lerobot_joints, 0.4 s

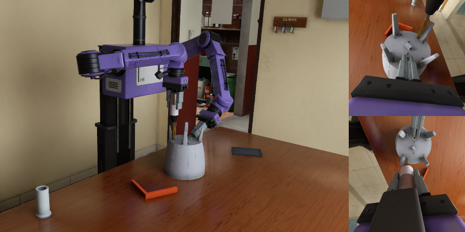R joints 100 56 91 118 60 118 112, 431 -186 291, 0 0 -100, 100 2 0, 36. L joints 118 -7 21 87 78 -54 58, 477 -93 160, -14 -81 -57, -98 17 0, 2. Torso joints 772. Base. Camera 1288 -1297 619, -59 77 -26, 79 62 4
{"right_j1.pos": 100.2, "right_j2.pos": 55.7, "right_j3.pos": 91.2, "right_j4.pos": 118.4, "right_j5.pos": 59.6, "right_j6.pos": 117.8, "right_j7.pos": 112.2, "right_grip.pos": 38, "left_j1.pos": 118.3, "left_j2.pos": -7.4, "left_j3.pos": 20.9, "left_j4.pos": 87.5, "left_j5.pos": 77.9, "left_j6.pos": -53.6, "left_j7.pos": 57.6, "left_grip.pos": 2, "t1.pos": 772.0, "forward.pos": 0.0, "left.pos": 0.0, "turn_left.pos": 0.0}

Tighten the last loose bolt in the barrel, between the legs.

{"right_j1.pos": 101.2, "right_j2.pos": 55.5, "right_j3.pos": 91.4, "right_j4.pos": 117.7, "right_j5.pos": 60.2, "right_j6.pos": 118.9, "right_j7.pos": 111.4, "right_grip.pos": 26, "left_j1.pos": 118.0, "left_j2.pos": -7.7, "left_j3.pos": 20.7, "left_j4.pos": 87.2, "left_j5.pos": 77.8, "left_j6.pos": -53.4, "left_j7.pos": 57.7, "left_grip.pos": 6, "t1.pos": 772.1, "forward.pos": 0.0, "left.pos": 0.0, "turn_left.pos": 0.0}
